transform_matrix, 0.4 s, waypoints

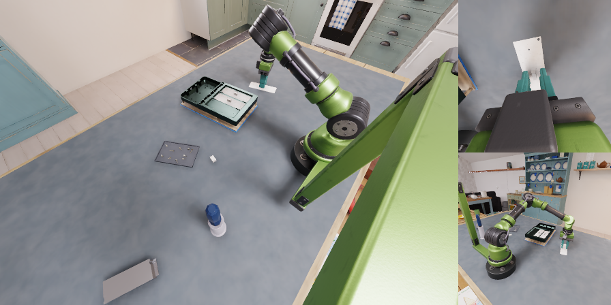R 403 -235 21, 0 0 -100, 33 -94 0, 23. Camera 27 448 533, 36 -41 -84, -75 -67 0
matrix: 0.944 0.329 0.001 0.403 0.329 -0.944 0.004 -0.235 0.003 -0.003 -1.000 0.021; gripper: 0.023

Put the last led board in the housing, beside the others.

matrix: 0.945 0.327 0.001 0.403 0.327 -0.945 0.002 -0.235 0.001 -0.002 -1.000 0.015; gripper: 0.000
